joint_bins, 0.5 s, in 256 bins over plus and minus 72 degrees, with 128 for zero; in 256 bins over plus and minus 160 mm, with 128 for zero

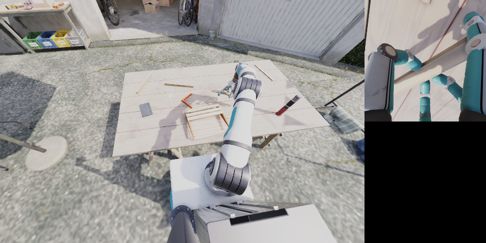R joints 28 70 46 0 64 -1, 703 -339 881, -1 0 -100, 89 -45 -1, 24, tips 0 -22 132, 90 -29 145, 11 15 132, -11 15 132, -89 -29 145. Torso joints 723. Base. Head -8 58. Camera 11 176 1655, 52 -7 -85, -14 -99 0

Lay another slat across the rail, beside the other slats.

128 128 128 128 128 128 14 128 128 128 128 128 128 128 128 128 128 128 128 128 128 128 128 109 155 128 128 128
